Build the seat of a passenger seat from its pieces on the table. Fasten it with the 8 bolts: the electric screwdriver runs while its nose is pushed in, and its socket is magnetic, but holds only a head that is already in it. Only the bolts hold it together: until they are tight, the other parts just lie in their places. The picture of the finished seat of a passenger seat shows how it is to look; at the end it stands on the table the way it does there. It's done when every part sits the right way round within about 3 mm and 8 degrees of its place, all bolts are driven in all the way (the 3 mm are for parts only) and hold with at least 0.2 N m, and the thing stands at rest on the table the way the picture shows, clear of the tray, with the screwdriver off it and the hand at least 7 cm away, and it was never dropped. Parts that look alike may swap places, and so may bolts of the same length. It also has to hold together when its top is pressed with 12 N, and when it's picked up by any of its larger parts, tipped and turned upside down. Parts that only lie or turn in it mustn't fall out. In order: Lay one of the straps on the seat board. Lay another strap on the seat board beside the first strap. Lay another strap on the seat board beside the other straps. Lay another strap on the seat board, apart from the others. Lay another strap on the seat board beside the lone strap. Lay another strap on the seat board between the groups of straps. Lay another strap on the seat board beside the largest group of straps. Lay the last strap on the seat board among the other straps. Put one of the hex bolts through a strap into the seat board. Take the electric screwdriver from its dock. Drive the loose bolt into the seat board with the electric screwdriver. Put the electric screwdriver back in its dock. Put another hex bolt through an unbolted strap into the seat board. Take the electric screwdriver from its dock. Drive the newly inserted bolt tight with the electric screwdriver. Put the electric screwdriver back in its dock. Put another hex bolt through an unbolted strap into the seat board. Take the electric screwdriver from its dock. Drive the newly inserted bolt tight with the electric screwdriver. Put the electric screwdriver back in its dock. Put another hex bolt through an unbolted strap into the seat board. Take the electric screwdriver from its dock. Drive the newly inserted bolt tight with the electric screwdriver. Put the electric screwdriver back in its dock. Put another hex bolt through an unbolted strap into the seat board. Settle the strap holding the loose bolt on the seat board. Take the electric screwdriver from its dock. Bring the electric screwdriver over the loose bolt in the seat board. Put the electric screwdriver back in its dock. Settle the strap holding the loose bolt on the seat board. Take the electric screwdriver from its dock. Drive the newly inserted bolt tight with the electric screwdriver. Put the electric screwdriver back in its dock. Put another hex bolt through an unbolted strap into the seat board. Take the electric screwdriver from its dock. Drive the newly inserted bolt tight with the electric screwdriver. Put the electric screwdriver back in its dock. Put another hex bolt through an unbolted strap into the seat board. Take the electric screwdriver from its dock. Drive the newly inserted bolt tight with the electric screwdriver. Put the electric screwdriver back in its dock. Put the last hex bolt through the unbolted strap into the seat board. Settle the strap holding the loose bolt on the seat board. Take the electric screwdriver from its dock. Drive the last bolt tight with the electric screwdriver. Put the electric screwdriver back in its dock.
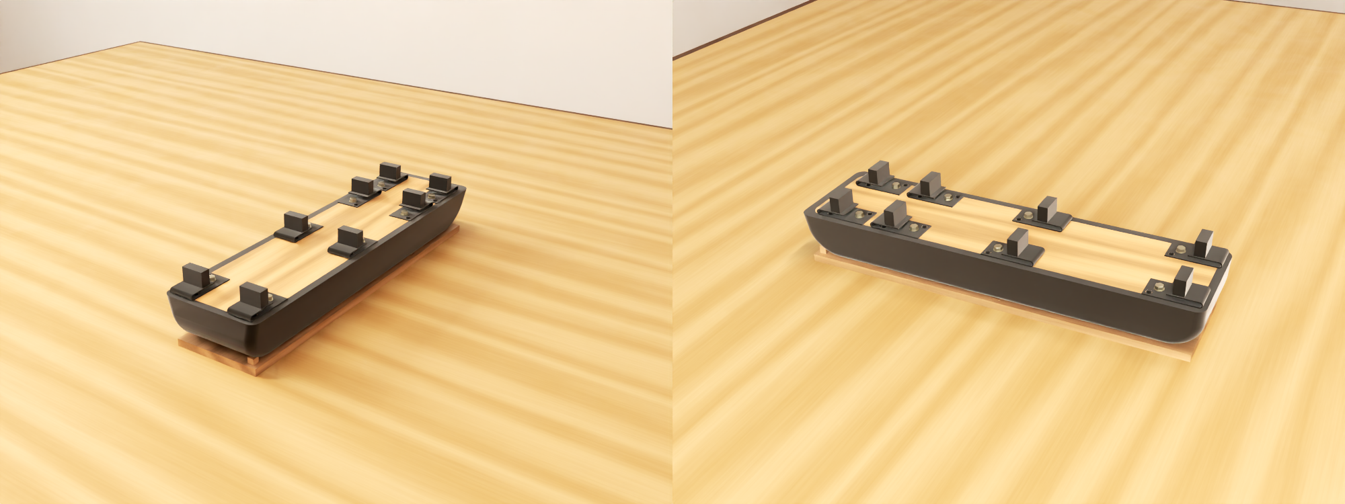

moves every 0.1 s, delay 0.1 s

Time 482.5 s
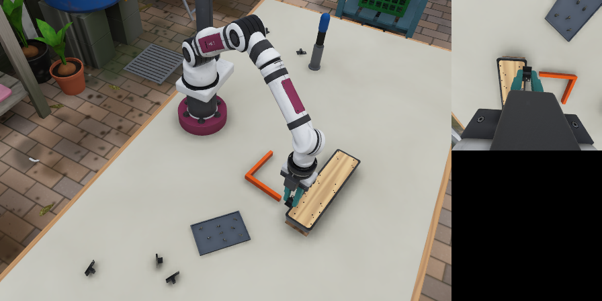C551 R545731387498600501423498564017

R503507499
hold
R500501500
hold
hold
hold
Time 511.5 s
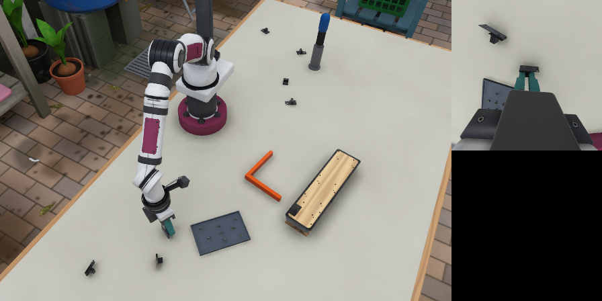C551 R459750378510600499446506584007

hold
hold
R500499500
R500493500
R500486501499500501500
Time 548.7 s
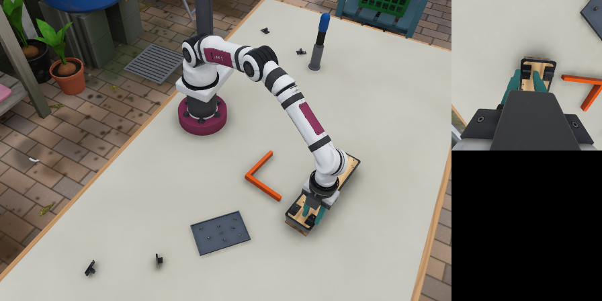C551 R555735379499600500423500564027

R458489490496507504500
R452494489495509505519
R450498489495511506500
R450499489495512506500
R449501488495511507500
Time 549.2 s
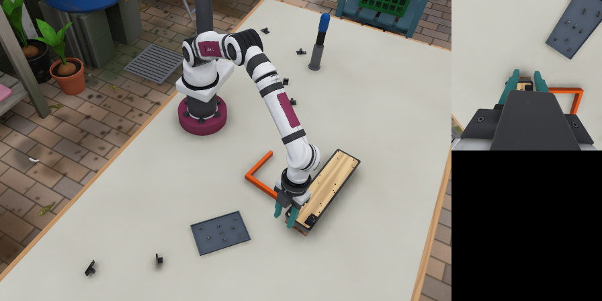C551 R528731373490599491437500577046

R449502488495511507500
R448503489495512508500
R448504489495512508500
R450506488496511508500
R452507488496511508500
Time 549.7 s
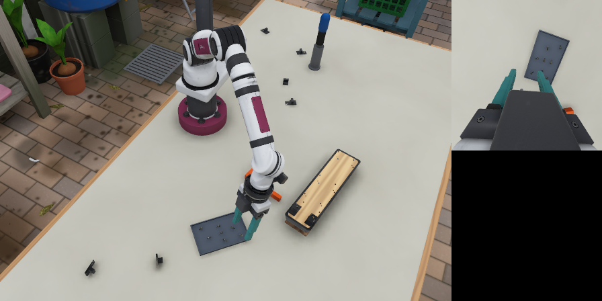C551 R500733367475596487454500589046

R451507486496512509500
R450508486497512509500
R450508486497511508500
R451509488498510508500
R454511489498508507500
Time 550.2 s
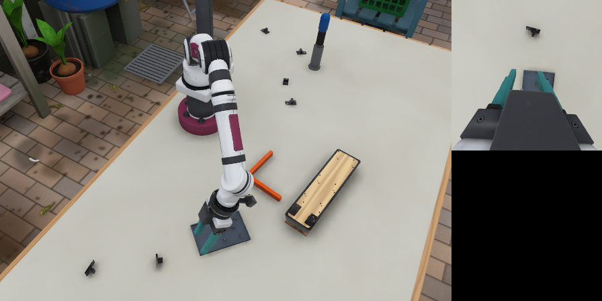C551 R476737361461591489472500596046

R459513490498507506500
R468513493499505504500
R478511495
R487509496
R494507498499500501500
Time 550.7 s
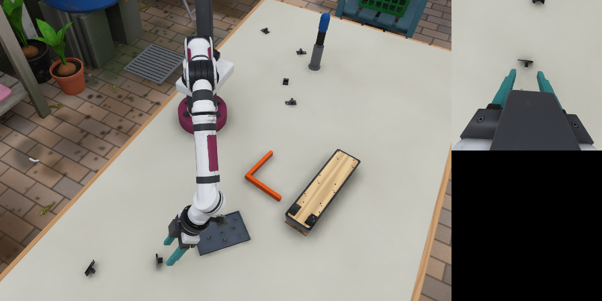C551 R458743357454589492481499598046

hold
R499501500
hold
hold
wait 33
R500502500500500500497
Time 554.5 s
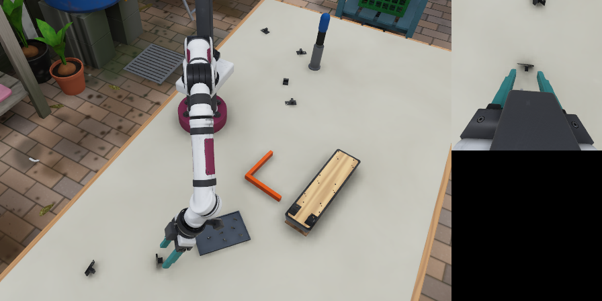C551 R457744357454588492481500598046

R498505500500500500496
R496508499500501500508
R495510499500501500497
R496510499
R497507499
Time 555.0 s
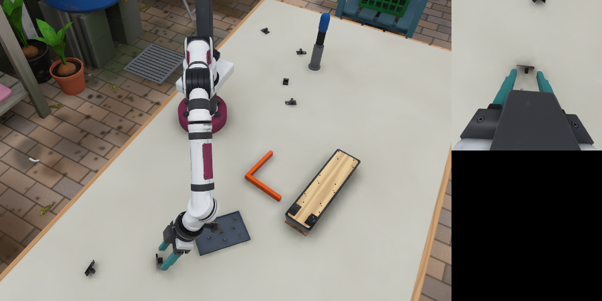C551 R455749356453588492482499598039

R498503499
R500501499500500500497
hold
R500500500500500500497
hold
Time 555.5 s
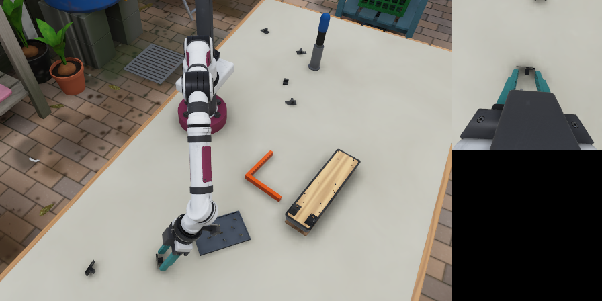C551 R455750356453588492482499598033

R500500500500500500497
hold
R500500500500500500497
hold
R500500500500500500497
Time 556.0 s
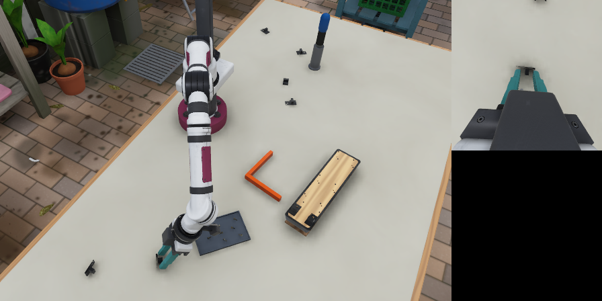C551 R455750356453588492482499598027

hold
R500500500500500500497
hold
R500500500500500500497
hold
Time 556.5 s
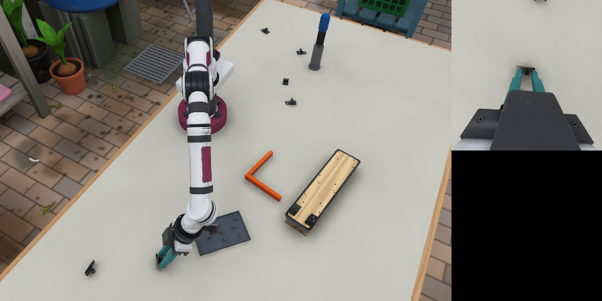C551 R455750356453588492482499598018

R500500500500500500497
hold
R500500500500500500497
hold
R500500500500500500497
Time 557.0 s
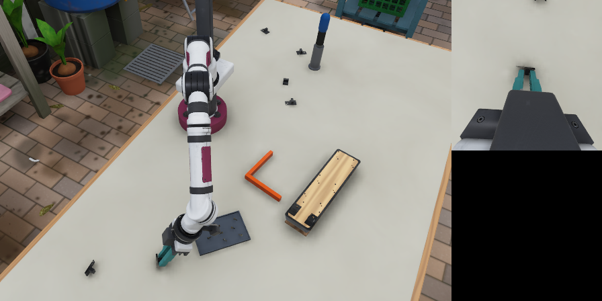C551 R455750356453588492482499598012

hold
R500500500500500500497
hold
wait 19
R500499500
R500494500
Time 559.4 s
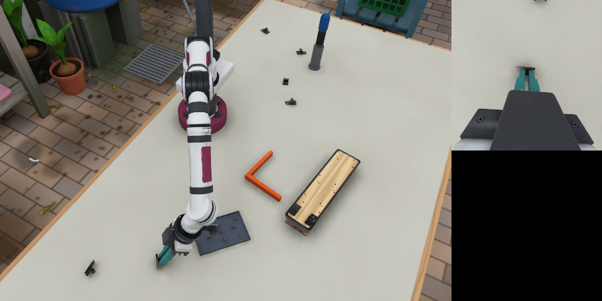C551 R455749356453588492482499598007

R500488501500500499500
R501481505500501495500
R501478510500502489500
R502483511501502482500
R503491511501503476500
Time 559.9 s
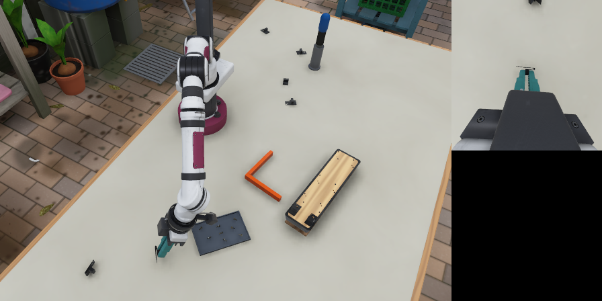C551 R456740360472596493485503599007

R504495512502504472500
R504497512502504470500
R505501512503504468500
R506503513503504467500
R507506512504503467500
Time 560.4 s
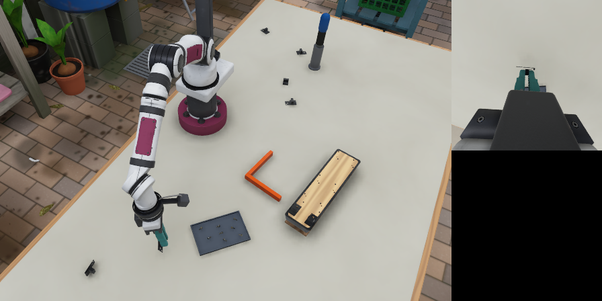C551 R459740367528596497495505600007

R507508511504503468500
R505513510504503472500
R504515508504503477500
R503512505502502484500
R502507502501501490500
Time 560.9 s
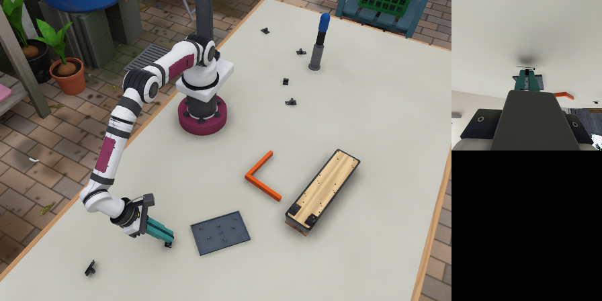C551 R461746371565576500500500600007

R501505500
R500505499
R497505499
R496504500
R495506500
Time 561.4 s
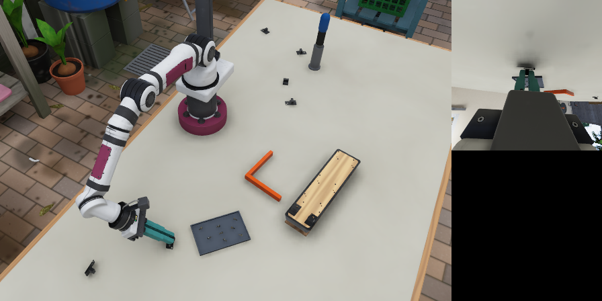C551 R461747371568574500500500600007

R494507500500500502513
hold
R494507500
R498503499
R498501500
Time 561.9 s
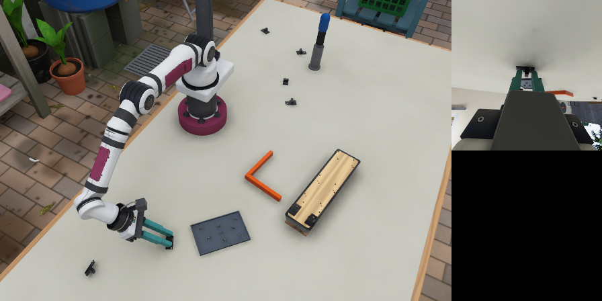C551 R460749371567574500500499600020

R498496500
R499490500499499502500
R500483500496496503500
R500479501492490506500
R501484501487483510500
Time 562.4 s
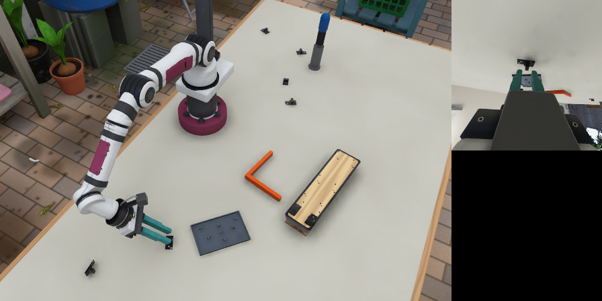C551 R459741371561579500489508599020

R501492500484476513508
R500497499483471515500
R500499499482468517500
R500500500484466517500
R500501500487466517500
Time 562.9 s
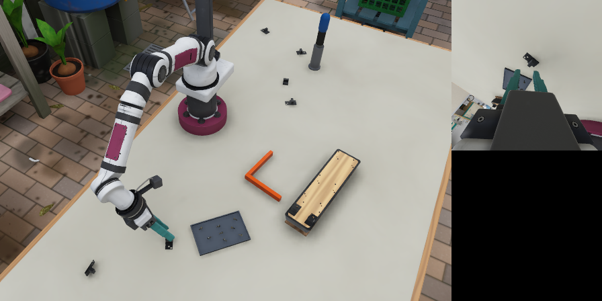C551 R459741371535594501433524570028

R500502500489465517500
R499504500491464517500
R499508499493465516500
R500511499495468515500
R500510500498476512500
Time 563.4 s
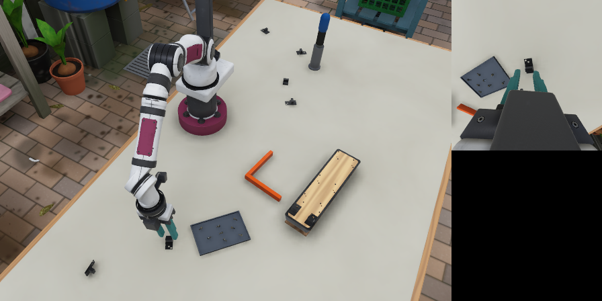C551 R459744370507600500402507516028

R499506500499484508500
R499503500499492504500
hold
hold
hold
hold
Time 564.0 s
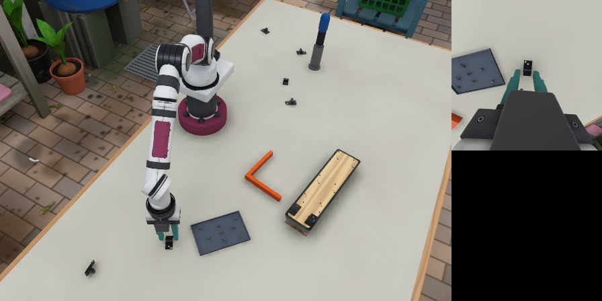C551 R459746370500600499400500501028

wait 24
R500502501
R500505501
R499507500
R498508500
R499507500
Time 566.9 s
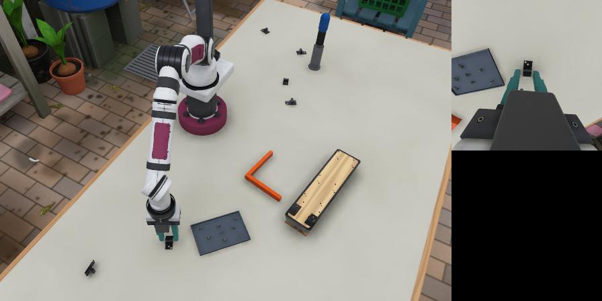C551 R459748371500600499400500501028

R500504500
R500502500
hold
hold
R500500500500499500495
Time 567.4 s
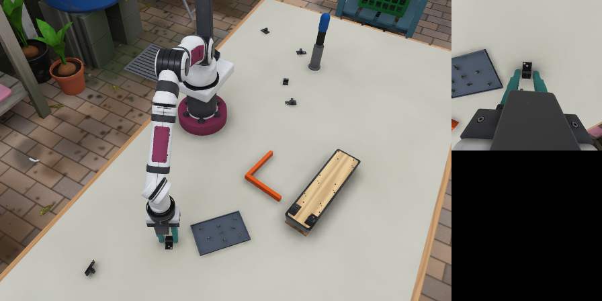C551 R458750371500600499400500501028

hold
hold
R500500500500501500495
hold
R500500500500500500495
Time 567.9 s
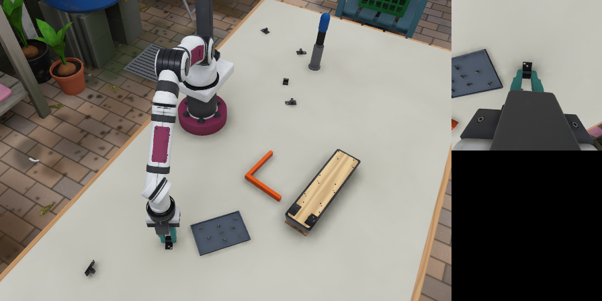C551 R458750371500600499400500501018

hold
hold
R500500500500500500505
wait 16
R500498500
R501494500
R507489501500497500500
R522484505501490500500
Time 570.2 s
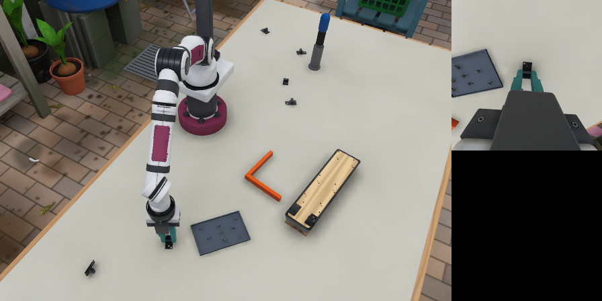C551 R459748371500600499400500501017

R536482510501481500500
R543483513500473500500
R546485515500467500500
R546487515501464499500
R545488514502462499500
